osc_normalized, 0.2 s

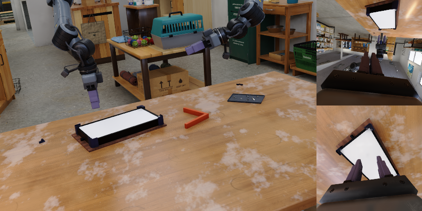R 395 -238 131, -2 5 -100, -98 -20 1, 44. L 226 129 266, 11 -94 -32, 99 10 6, 9. Base. Camera 1690 126 583, -93 -9 -35, -6 99 -10

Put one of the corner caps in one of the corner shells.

[0.000, 0.000, 0.000, 0.000, 0.000, 0.000, 0.06, 0.000, 0.000, 0.000, 0.000, 0.000, 0.000, 0.80, -0.185, -0.129, 0.176]
